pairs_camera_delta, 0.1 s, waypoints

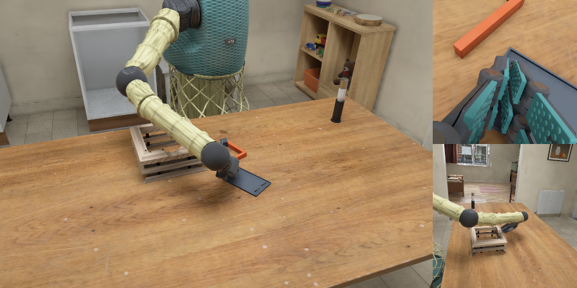R 58 94 1305, 26 25 93, 92 22 -32, 6. Base. Camera 816, 1 -84 -54

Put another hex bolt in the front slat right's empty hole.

position x=-1 y=-27 z=-16 rotation rx=+0.2 ry=+0.1 rz=-0.1 grip=-1 | base forward=+0 left=+0 turn_left=-0.1
